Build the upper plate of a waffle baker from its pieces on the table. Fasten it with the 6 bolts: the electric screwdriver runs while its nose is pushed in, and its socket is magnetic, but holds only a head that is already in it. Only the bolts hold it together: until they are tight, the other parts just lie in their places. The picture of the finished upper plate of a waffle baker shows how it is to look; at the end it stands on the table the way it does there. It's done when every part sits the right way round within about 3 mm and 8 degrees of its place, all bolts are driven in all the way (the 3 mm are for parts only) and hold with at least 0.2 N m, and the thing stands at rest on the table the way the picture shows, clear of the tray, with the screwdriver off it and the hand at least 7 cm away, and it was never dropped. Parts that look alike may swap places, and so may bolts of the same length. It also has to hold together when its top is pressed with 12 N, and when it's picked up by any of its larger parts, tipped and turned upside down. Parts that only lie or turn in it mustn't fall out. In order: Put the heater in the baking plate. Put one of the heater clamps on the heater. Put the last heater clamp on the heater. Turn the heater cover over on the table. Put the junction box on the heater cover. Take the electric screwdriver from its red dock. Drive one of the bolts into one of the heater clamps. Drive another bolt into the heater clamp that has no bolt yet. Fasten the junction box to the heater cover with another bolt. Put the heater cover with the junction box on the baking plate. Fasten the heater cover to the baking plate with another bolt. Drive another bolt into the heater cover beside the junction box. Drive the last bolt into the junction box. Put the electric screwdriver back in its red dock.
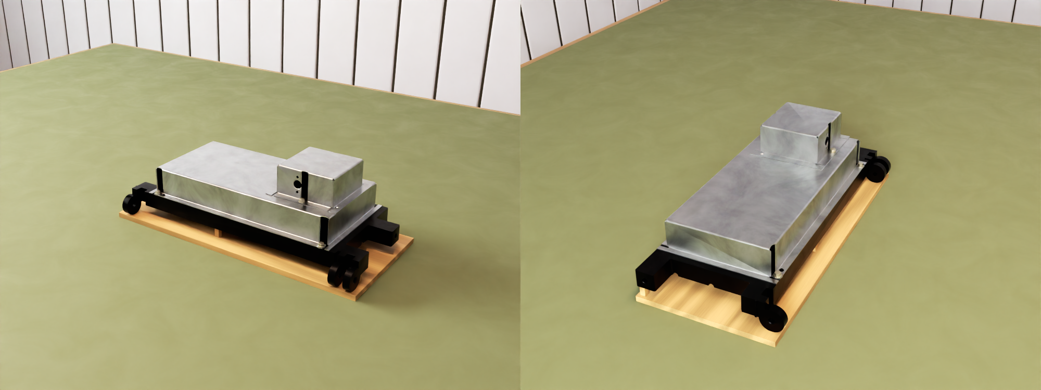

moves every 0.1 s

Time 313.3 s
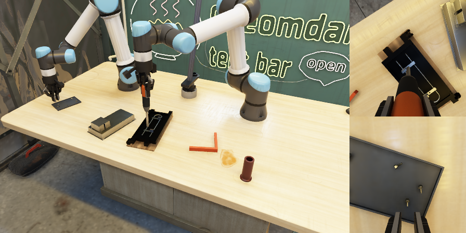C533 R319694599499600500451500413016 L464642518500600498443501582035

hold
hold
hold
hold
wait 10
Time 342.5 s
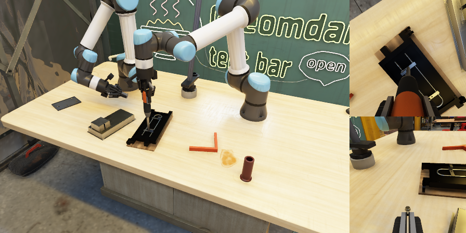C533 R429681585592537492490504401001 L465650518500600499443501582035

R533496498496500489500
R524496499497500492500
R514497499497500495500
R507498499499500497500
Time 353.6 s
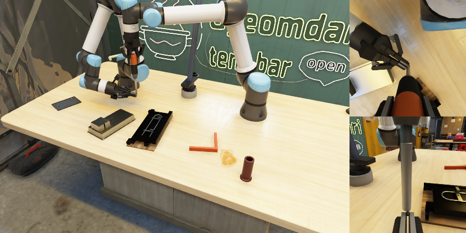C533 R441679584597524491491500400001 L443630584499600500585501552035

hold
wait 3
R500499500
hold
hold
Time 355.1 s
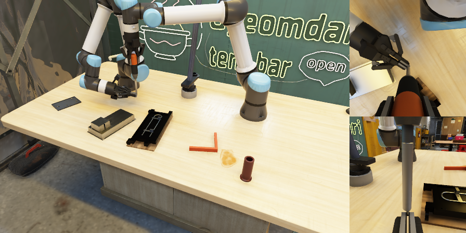C533 R441679584597524491491500400001 L443630584499600500585501552035

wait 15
L500499499500499500500
L501500500500496500500
L501500500500493500500
L500499501500493500500
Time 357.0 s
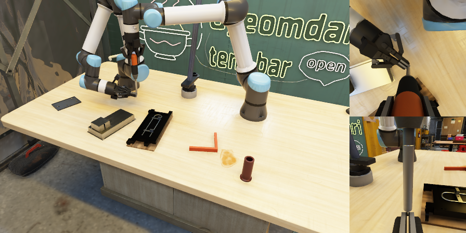C533 R441679584597524491491499400001 L444631584499600500582501557035

L499498500500494500500
L499499500500502500500
L500499499500511500500
L500500499500515500500
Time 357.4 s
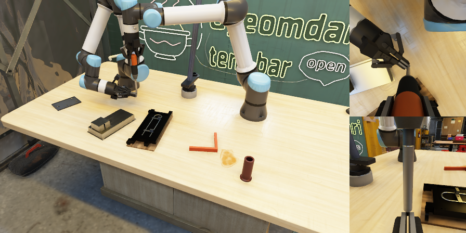C533 R441679584597524491491499400001 L443631584499600500584501554035

L501500500500515500500
L501501500500506500500
L500500500500497500500
L499500500500495500500
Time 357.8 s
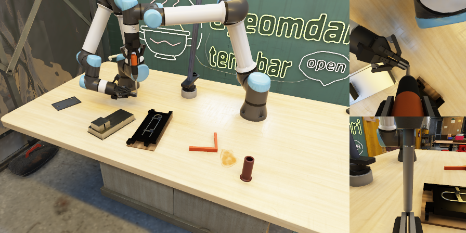C533 R441679584597524491491500400001 L444631584499600500589501546035

R500499500
hold
hold
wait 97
R500500500500500500514
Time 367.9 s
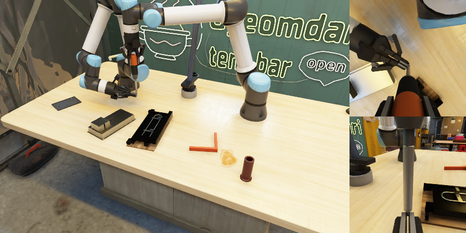C533 R441679584597524491491500400001 L443631584499600500588501548035

R500500500500500500505
L500500500
hold
hold
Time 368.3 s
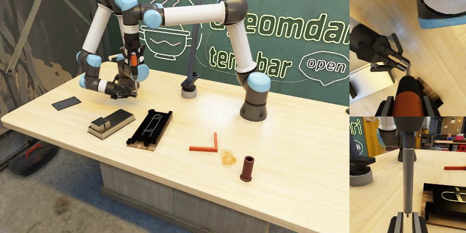C533 R441679584597524491491500400011 L443631584499600500588501548035

L500498500
R499500500 L500497500
R497500500 L500494501
R491501501501500501500 L502491498
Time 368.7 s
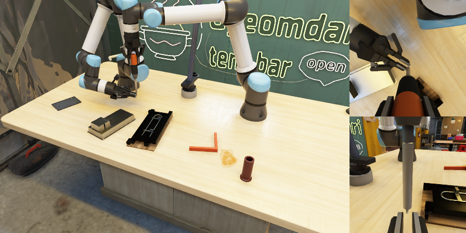C533 R440679584597524491491500400011 L444630584499600500588501548035

R481502503503501504500 L507491491
R471503505506501507505 L513495483500501500500
R462504508509502512500 L520502474500502500500
R456505510512504517500 L526508467
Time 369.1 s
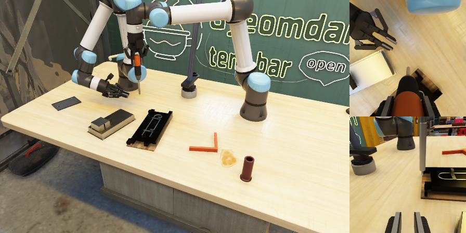C533 R425681587592538491487509401016 L450629575499600500589501546035

R451505511514505520500 L530511464500502500500
R451505511514506520500 L531512464
R450506511513507521500 L531512462499502499500
R448506512513508522500 L531512461
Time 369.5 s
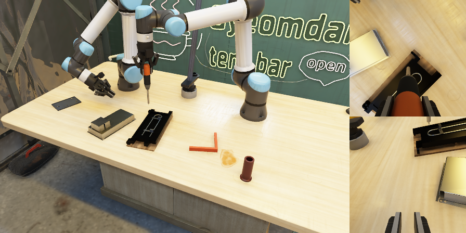C533 R404683592576565492472522407016 L464635558499600501590501544035

R449505513512509522500 L527512465500502500500
R450505513512510522500 L522512471
R451506511511511522500 L516512480
R451506510510511522500 L509508488
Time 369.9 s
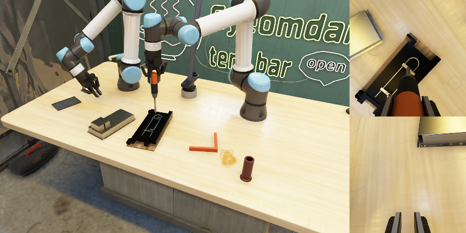C533 R382685597551586494450524417016 L473641547498600501591501542035

R449505512509512523500 L504504495
R450504514508512522500
R451503514507512522500
R452504514505512522500 L500499500
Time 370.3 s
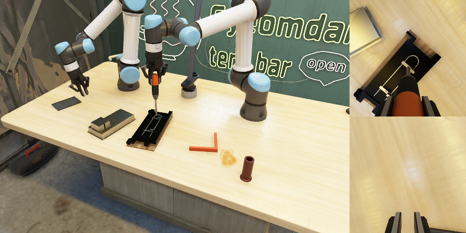C533 R361687603522598498430514430016 L473642547498600501591501542035

R456506512504512520500
R462508510503510517500
R476508506502506512500
R486506503501503507500
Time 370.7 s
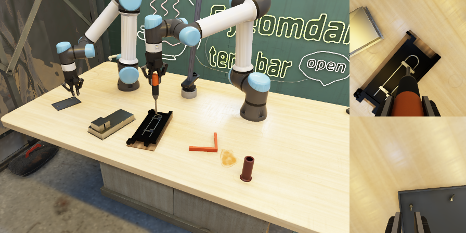C533 R347690607502600500420501440016 L473642547498600501591501542035

L500499500500501500500
R499501500
R500500500500500501500
hold
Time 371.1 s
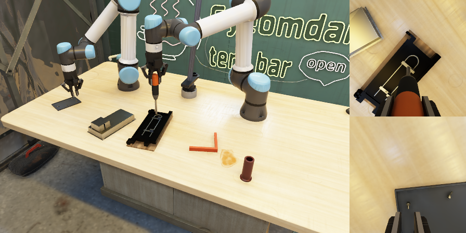C533 R346691607500600500420500440016 L473642547499600501591501542035

hold
hold
hold
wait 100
R500501500500500500484
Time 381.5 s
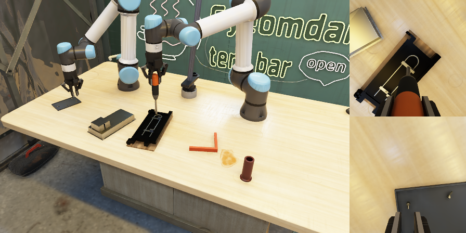C533 R346691607500600500420500440016 L473642547499600501591501542035

R500503500
R500507500
R500512499
R500514499
